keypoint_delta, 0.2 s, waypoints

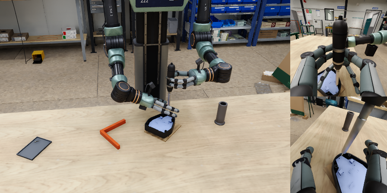R 110 642 956, 90 41 12, 24 -24 -94, 126, tips 0 -75 145, 12 74 147, -12 74 146. L 111 495 942, -97 3 -23, -23 -1 97, 24, tips 0 21 145, 12 -20 145, -12 -20 146. Base. Camera 720, 0 52 85, 100 0 0

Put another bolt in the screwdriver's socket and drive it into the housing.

R503504502504496484496505518t500513500i500488500m500488500 L503509500502500486496500514t500472487i500522490m500524490 B500500500
